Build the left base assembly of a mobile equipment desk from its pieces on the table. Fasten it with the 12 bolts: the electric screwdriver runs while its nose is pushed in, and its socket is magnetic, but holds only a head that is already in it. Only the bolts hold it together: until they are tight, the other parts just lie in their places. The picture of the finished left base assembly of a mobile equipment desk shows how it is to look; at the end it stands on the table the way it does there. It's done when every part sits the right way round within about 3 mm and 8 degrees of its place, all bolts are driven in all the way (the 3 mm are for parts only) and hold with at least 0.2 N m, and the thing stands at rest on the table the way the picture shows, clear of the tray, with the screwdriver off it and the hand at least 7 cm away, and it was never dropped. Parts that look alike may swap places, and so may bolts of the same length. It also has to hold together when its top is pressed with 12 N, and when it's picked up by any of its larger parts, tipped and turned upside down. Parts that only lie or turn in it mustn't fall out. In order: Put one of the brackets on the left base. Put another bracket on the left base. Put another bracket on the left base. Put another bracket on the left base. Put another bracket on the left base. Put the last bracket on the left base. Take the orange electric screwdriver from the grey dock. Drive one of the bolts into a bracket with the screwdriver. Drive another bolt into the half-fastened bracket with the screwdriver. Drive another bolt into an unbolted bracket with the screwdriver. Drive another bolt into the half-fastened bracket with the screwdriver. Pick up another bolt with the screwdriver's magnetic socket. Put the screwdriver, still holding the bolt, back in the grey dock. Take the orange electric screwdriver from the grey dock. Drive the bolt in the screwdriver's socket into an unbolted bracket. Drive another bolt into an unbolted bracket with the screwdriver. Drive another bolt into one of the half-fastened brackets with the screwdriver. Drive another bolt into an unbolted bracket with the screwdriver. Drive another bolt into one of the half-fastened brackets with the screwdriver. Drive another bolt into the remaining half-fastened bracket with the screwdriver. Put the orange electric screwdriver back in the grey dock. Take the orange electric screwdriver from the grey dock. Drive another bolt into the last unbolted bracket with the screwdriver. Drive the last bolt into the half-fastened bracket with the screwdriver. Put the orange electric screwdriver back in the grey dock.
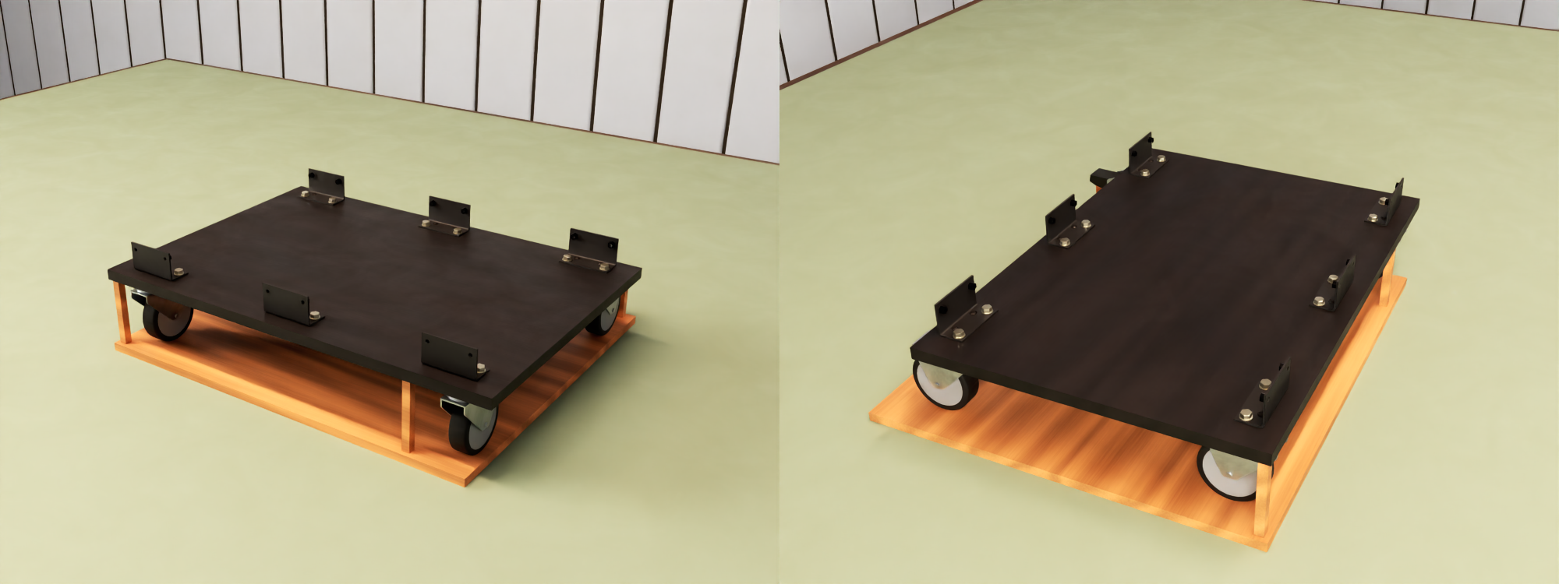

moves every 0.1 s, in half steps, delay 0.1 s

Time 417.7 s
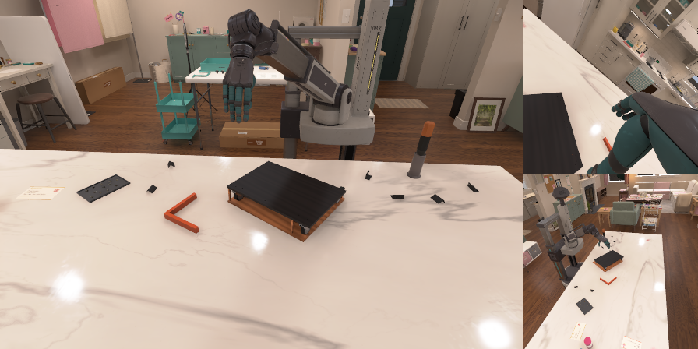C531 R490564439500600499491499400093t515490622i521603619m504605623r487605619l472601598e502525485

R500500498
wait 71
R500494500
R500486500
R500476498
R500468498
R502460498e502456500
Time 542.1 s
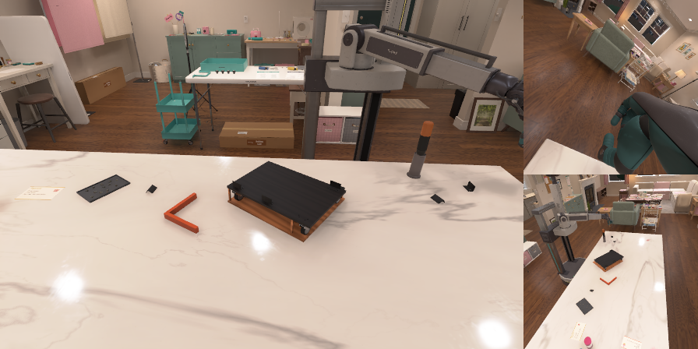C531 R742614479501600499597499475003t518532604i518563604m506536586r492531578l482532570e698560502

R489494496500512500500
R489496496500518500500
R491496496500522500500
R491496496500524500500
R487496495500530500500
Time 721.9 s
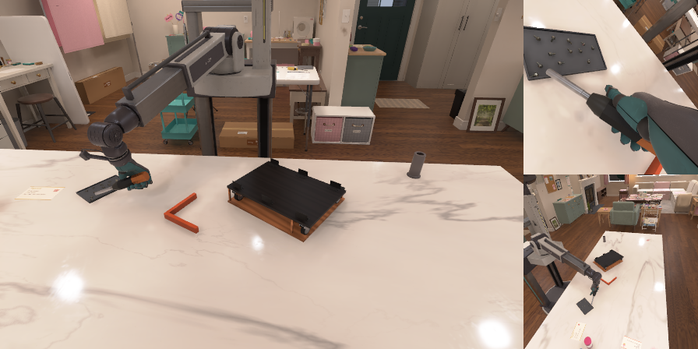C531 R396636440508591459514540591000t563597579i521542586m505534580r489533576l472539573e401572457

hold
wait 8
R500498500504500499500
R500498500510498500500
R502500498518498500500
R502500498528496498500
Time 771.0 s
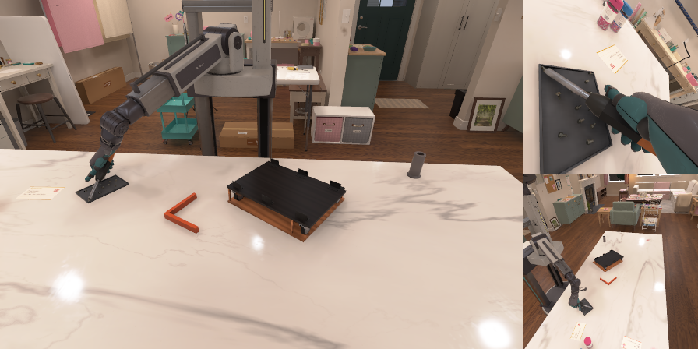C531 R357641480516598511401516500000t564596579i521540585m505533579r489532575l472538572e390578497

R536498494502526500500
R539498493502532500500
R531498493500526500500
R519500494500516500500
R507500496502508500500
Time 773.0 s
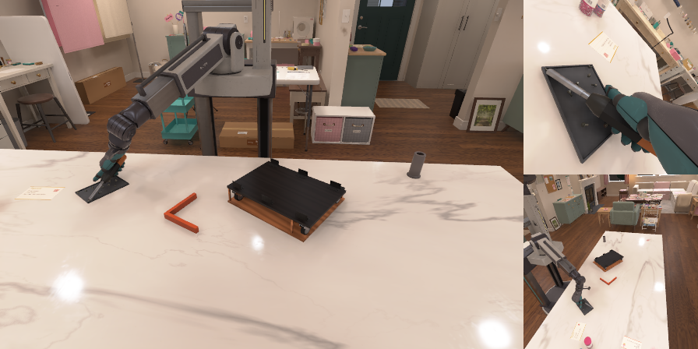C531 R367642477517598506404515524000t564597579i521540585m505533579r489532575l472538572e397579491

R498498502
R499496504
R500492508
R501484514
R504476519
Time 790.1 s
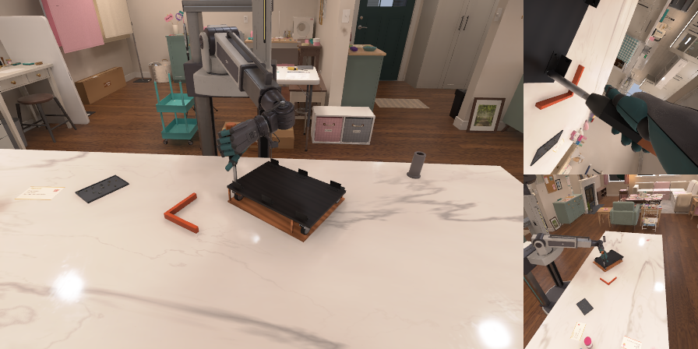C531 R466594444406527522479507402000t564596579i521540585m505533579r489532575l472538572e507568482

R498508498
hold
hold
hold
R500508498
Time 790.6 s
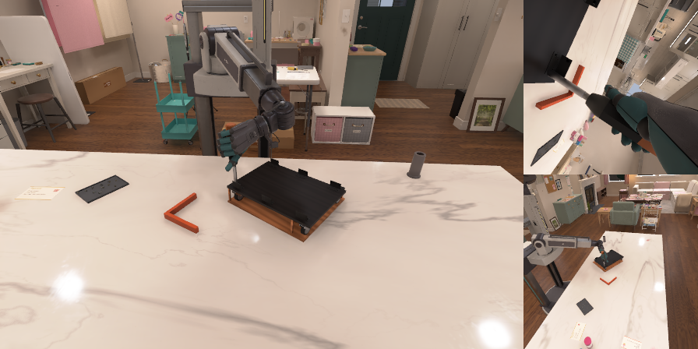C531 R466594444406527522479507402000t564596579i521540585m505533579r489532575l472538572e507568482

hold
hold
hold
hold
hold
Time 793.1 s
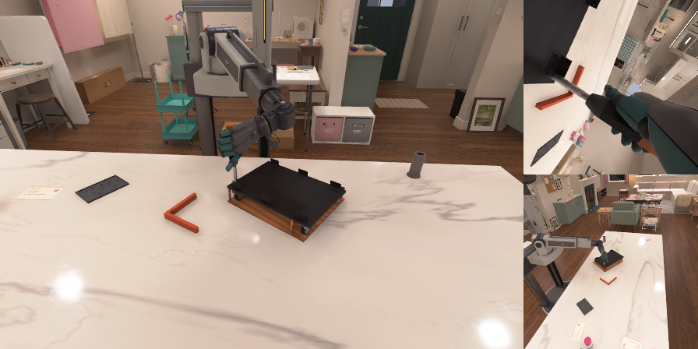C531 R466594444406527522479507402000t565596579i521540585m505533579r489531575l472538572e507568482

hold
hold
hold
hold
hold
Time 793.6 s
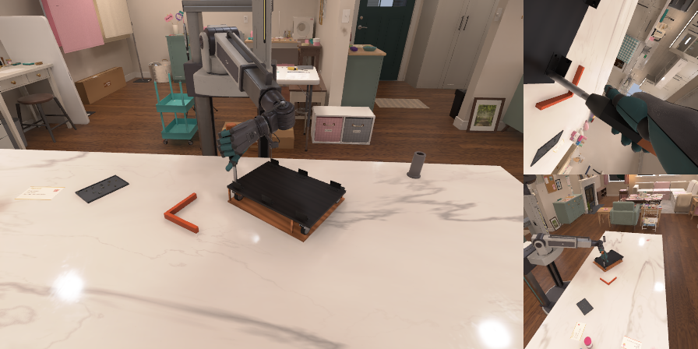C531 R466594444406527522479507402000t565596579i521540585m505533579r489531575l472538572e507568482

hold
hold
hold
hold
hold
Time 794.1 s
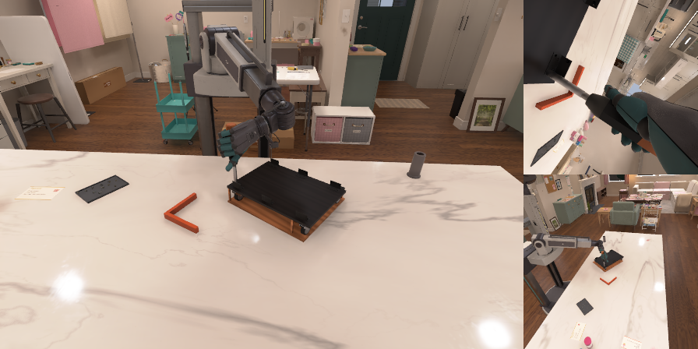C531 R466594444406527522479507402000t565596579i521540585m505533579r489531575l472538572e507568482

hold
hold
hold
hold
hold
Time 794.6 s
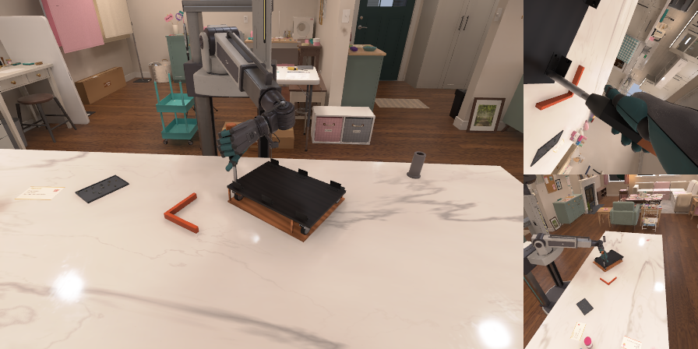C531 R466594444406527522479507402000t565596579i521540585m505533579r489531575l472538572e507568482

hold
hold
hold
hold
hold
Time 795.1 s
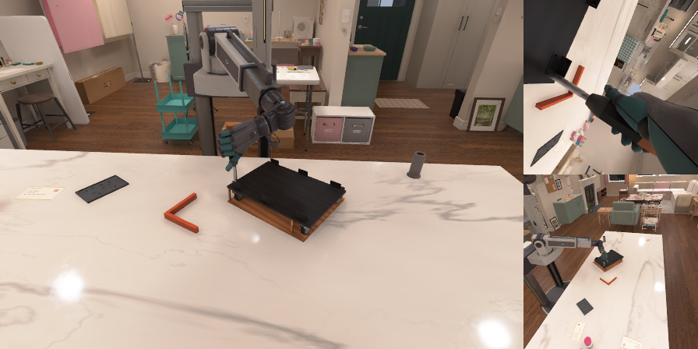C531 R466594444406527522479507402000t565596579i521540585m505533579r489531575l472538572e507568482

hold
hold
hold
hold
hold
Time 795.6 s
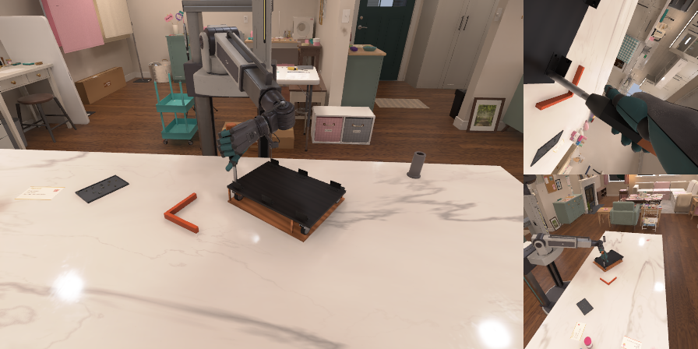C531 R466594444406527522479507402000t565596579i521540585m505533579r489531575l472538572e507568482

hold
hold
hold
hold
hold
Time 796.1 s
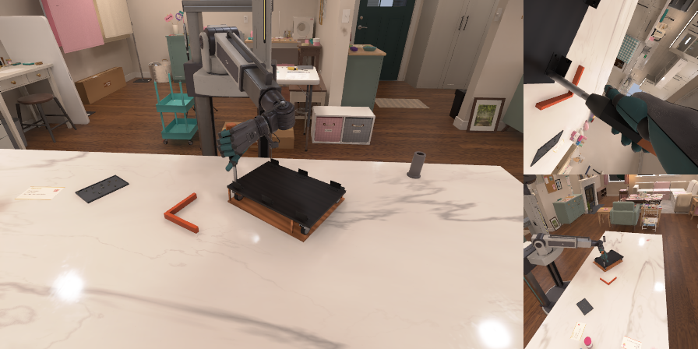C531 R466594444406527522479507402000t565596579i521540585m505533579r489531575l472538572e507568482

hold
hold
hold
hold
hold
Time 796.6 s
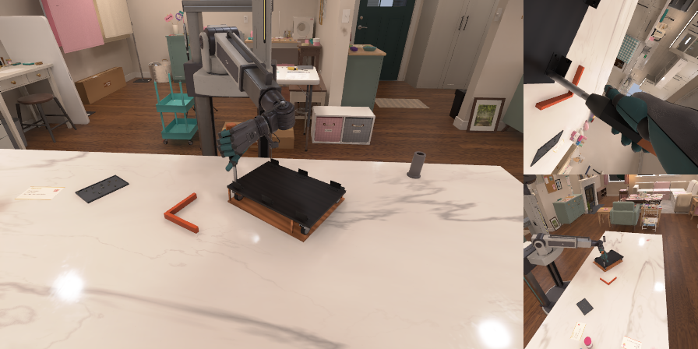C531 R466594444406527522479507402000t565596579i521540585m505533579r489531575l472538572e507568482

hold
hold
hold
hold
hold
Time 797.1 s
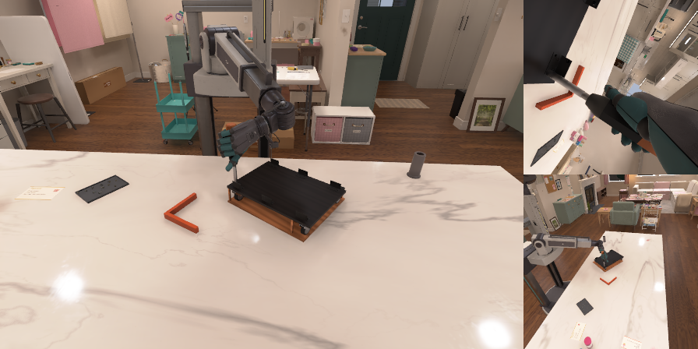C531 R466594444406527522479507402000t565596579i521540585m505533579r489531575l472538572e507568482

hold
hold
hold
hold
hold
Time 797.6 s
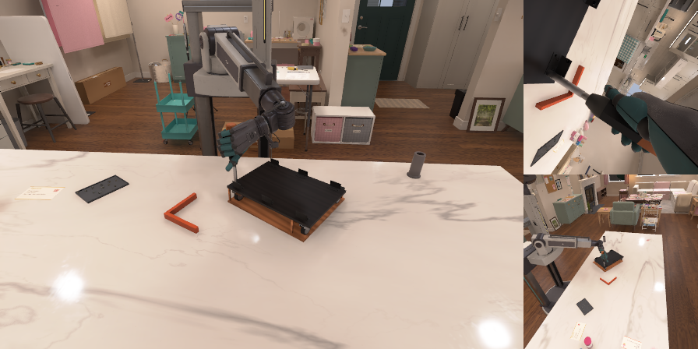C531 R466594444406527522479507402000t565596579i521540585m505533579r489531575l472538572e507568482

R498504498502500502500
R498500498
R500496498
R498484498500500502500
R496470499
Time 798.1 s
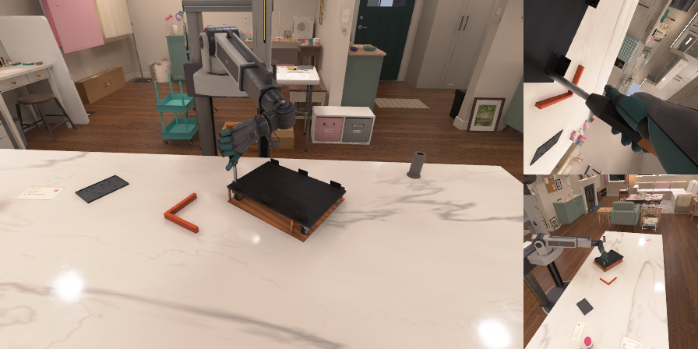C531 R466593444406527522479508402000t565596579i521540585m505533579r489531575l472538572e507568482

R490460502
R479456505
R466466506501506496500
R459484507500512490500
R453496509499514488500
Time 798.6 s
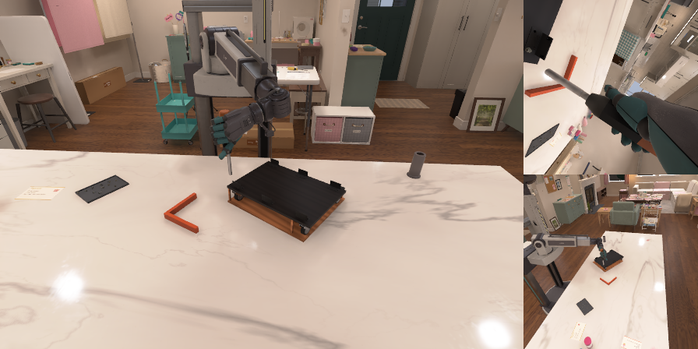C531 R461584445407528525476509403000t565596579i521540585m505533579r489531575l472538572e504560483

R449496512501514485500
R434498517500518482500
R415504523497524478500
R402510530497526476500
R399514535495526477500
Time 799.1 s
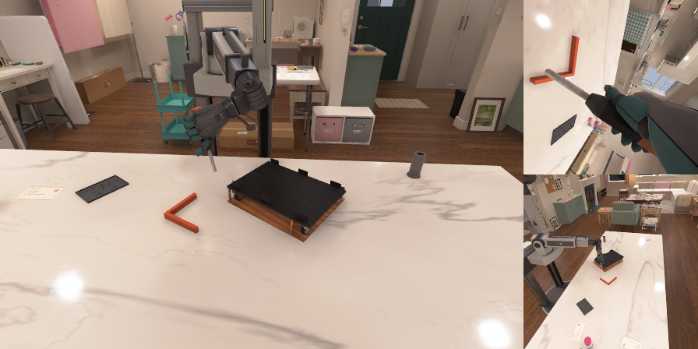C531 R443585451419542540461513409000t565596579i521540585m505533579r489531575l472538572e488554481

R398516538493526477500
R395518536493526477500
R395518536493524479500
R398520538494524481500
R403522541492524481500
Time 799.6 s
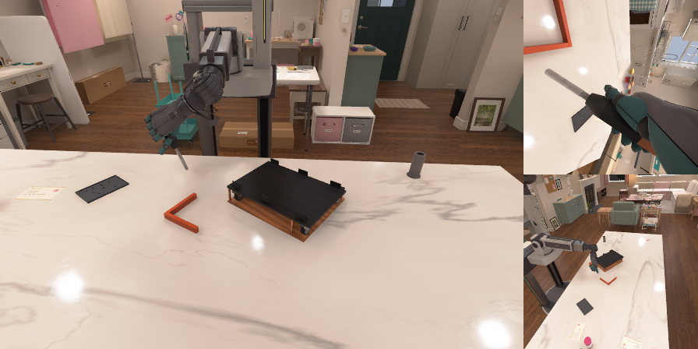C531 R415591462441559555443518419000t565596579i521540585m505533579r489531575l472538572e461550482

R402524545490524482500
R400528547490526482500
R404532547488526482500
R405536544488526482500
R408536546488528482500
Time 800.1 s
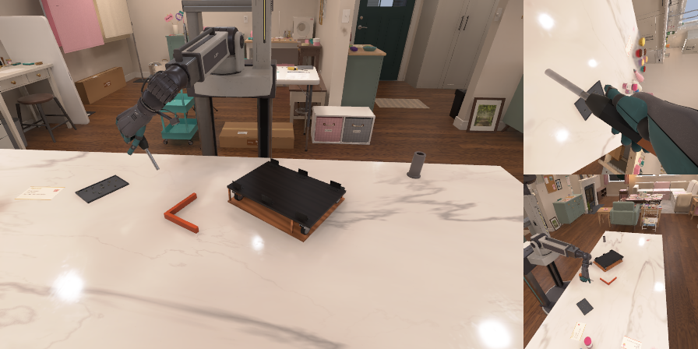C531 R389599475466573560429522433000t565596579i521540585m505533579r489531575l472538572e433551488

R410534545486528483500
R412536545484528485500
R416540546484530485500
R422542546484532485500
R430542545482532486500
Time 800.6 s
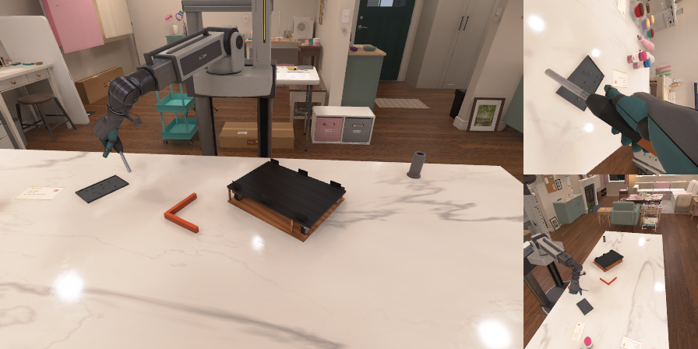C531 R366611488495583555416527452000t565596579i521540585m505533579r489531575l472538572e405555496

R441540540483530488500
R449540536483530488500
R455540535483532488500
R462540529481532490500
R471540527482532492500
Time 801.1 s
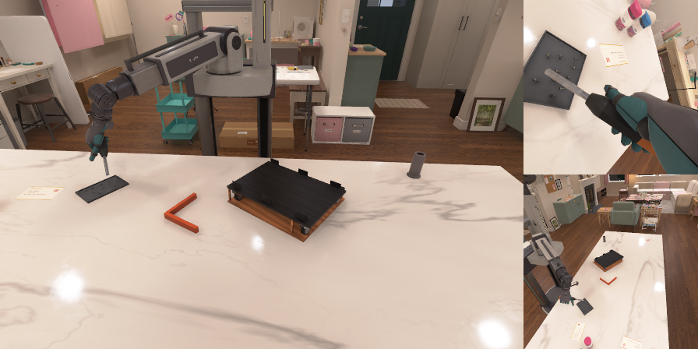C531 R352623498521590539409533474000t565596579i521540585m505533579r489531575l472538572e383561506

R481542523482532492500
R490540519482532492500
R492536512486526493500
R487526505489516496500
R486518503493508497500
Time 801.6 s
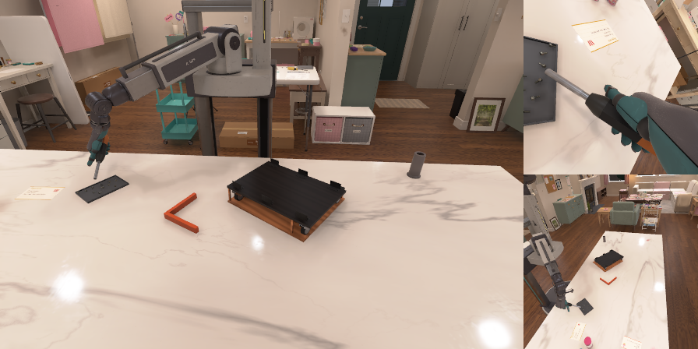C531 R348634503536592517408538494000t565596579i521540585m505533579r489531575l472538572e374569515

R490510502498504498500
hold
R498498498500500502500
R500498498
hold
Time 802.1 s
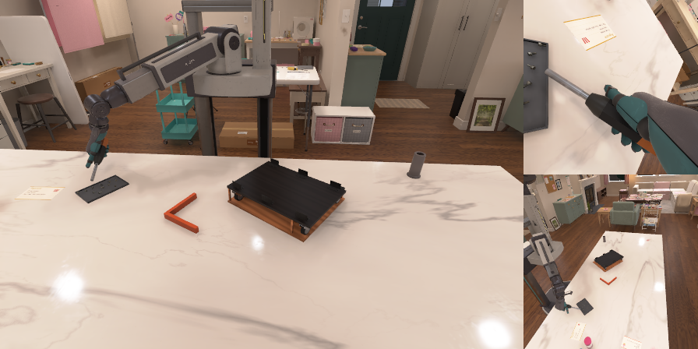C531 R346636503537592515408538496000t565596579i521540585m505533579r489531575l472538572e371572516

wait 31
R505502495
R509508488
R508512482
R508512480
R506510482
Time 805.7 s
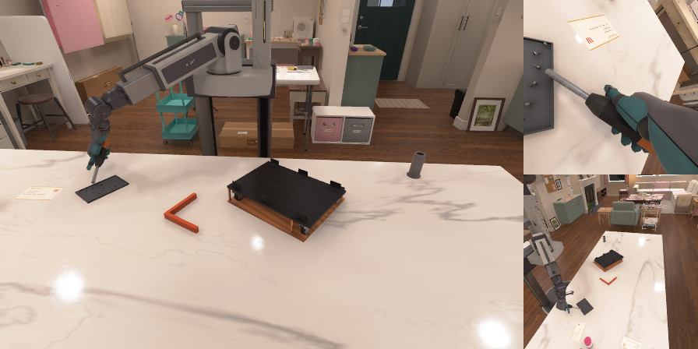C531 R348638501537592515408538496000t565596579i521540585m505533579r489531575l472538572e372573514

R505504487498500500500
R505500487
R505498485
R503498479
R505496468
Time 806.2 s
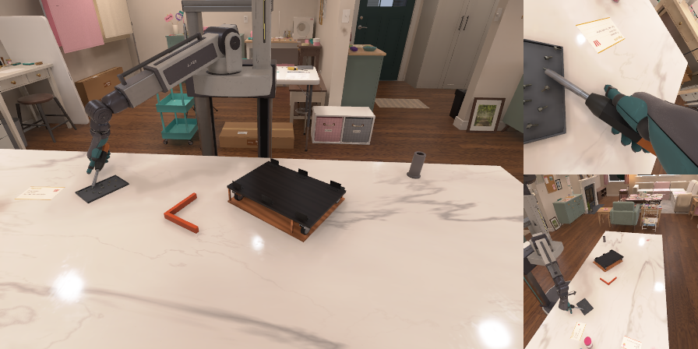C531 R349640497537592514408538496000t565596579i521540585m505533579r489531575l472538572e373574511

R509496459
R510498455
R509500457
R508500461
R505500470
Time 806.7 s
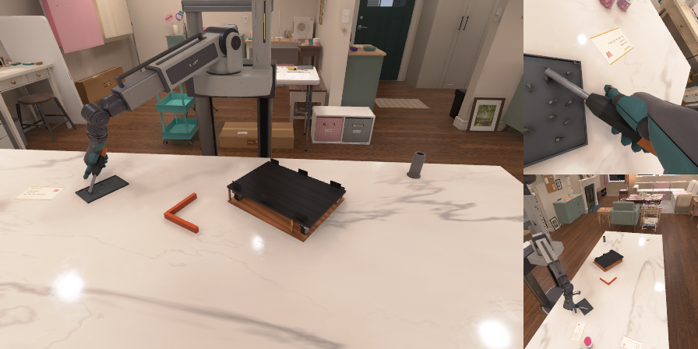C531 R351640487537592515408538496000t565596579i521540585m505533579r489531575l472538572e374575502

R504498481
R495498487498494500500
R483500489496486501500
R473502490496478501500
R466500487498468500500
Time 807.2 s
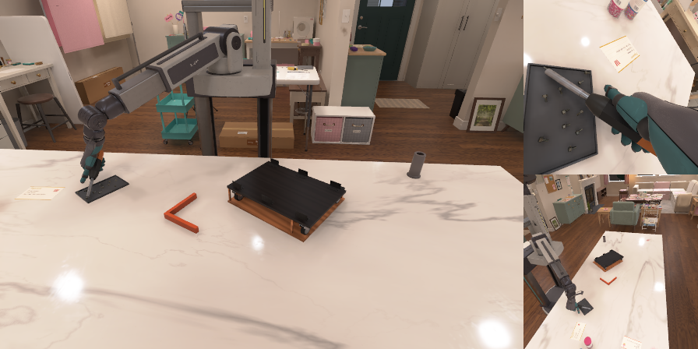C531 R351640482536592515408538491000t565596579i521540585m505533579r489531575l472538572e373575498

R463500484498464500500
R467498481498466500500
R478498483498474500500
R489498486498484500500
R496500491500492500500
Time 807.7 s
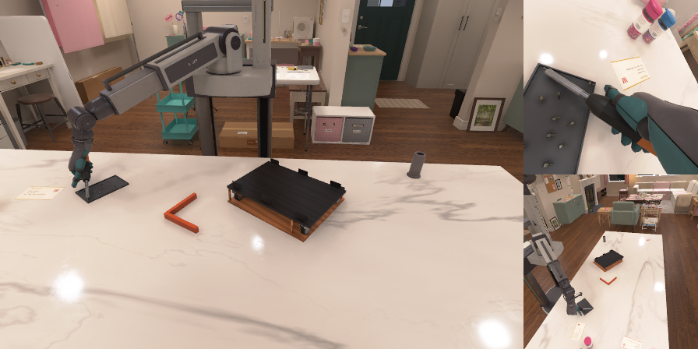C531 R342640478531592525415538464000t565596579i521540585m505533579r489531575l472538572e365576496

R501500494
hold
hold
R503502497
R503504495
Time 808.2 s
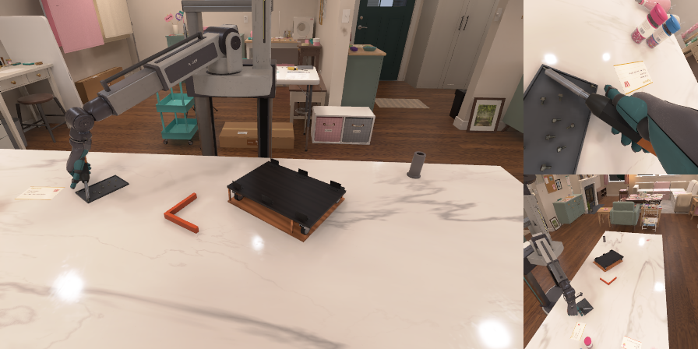C531 R341640477530592526416538461000t565596579i521540585m505533579r489531575l472538572e365576495

R503504493
R503506493500500502500
R505506493
R504504491
R504504491
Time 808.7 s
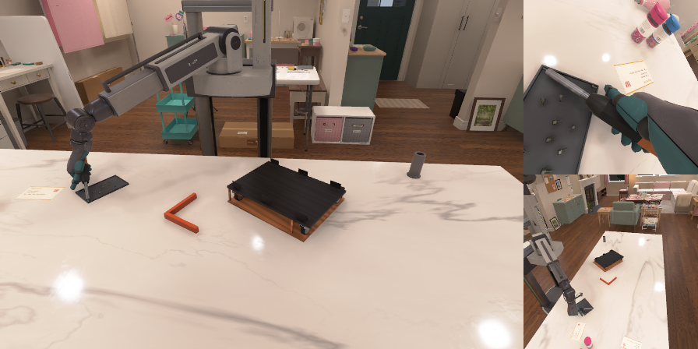C531 R342641476530592524416537461000t565596579i521540585m505533579r489531575l472538572e365577495

hold
R505502495
R505502495
R503502495
R501500496
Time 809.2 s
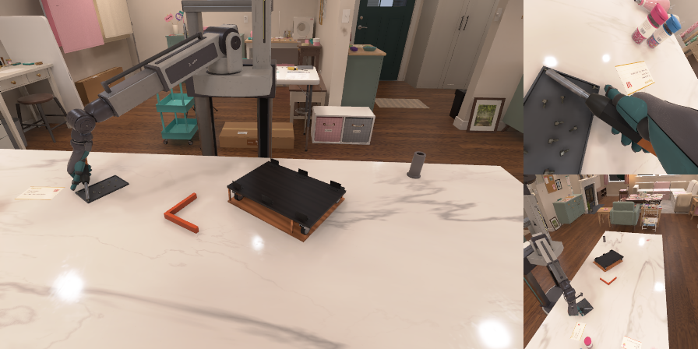C531 R342642476530593523416537461000t565596579i521540585m505533579r489531575l472538572e365577495

R502498498
R502498500
R500496500
R500494500
R497492505
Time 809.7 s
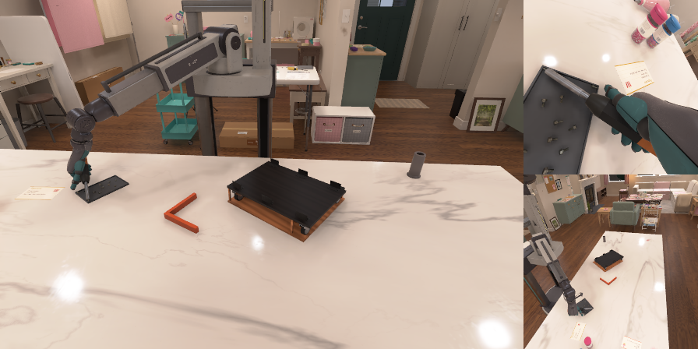C531 R342641476530592524416537461000t565596579i521540585m505533579r489531575l472538572e365577495

R495486507
R497484513
R502484518
R505482521
R507480523
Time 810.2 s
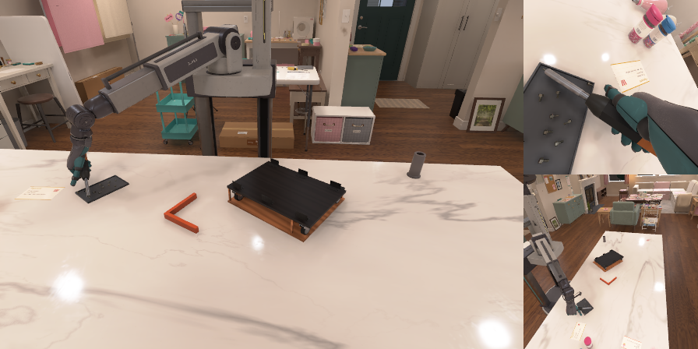C531 R341638479529592525416537461000t565596579i521540585m505533579r489531575l472538572e365574498

R504484519
R503490514
R502494508
hold
hold
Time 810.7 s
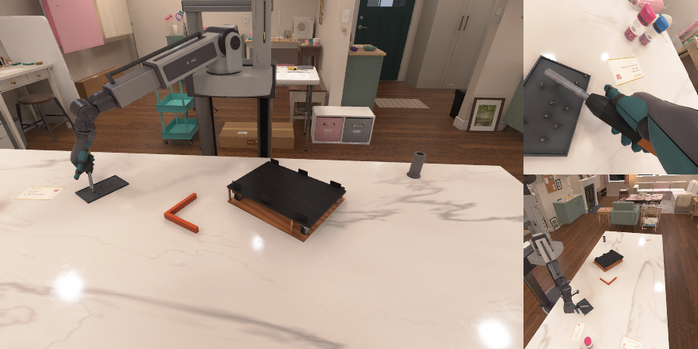C531 R343635484529592525416537461000t565596579i521540585m505533579r489531575l472538572e367571502

hold
hold
hold
hold
hold
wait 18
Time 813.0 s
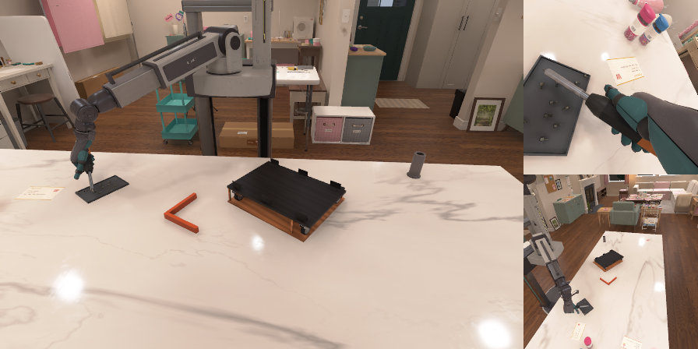C531 R342635484529592525416537461000t565596579i521540585m505533579r489531575l472538572e367571502

hold
hold
hold
hold
hold
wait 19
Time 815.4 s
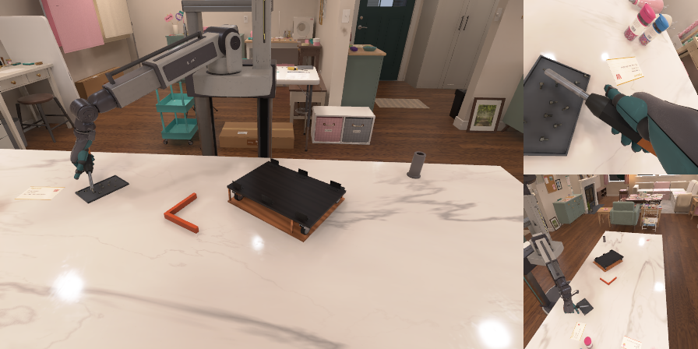C531 R342635484529592525416537461000t565596579i521540585m505533579r489531575l472538572e367571502

hold
hold
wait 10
R502496498
R509488496
R517474494502498500500
